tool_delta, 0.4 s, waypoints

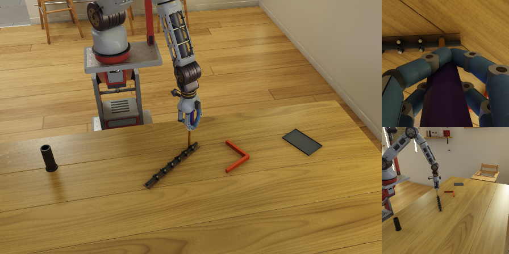R 4 983 1184, 4 100 2, 64 -4 76, 0, tips 21 0 142, 18 9 146, -18 4 143, -18 -6 145. Base. Camera 1125, 0 64 76, 100 -1 0

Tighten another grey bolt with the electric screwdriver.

R501501505500500500500t496518487i500464476m500472480r500533477
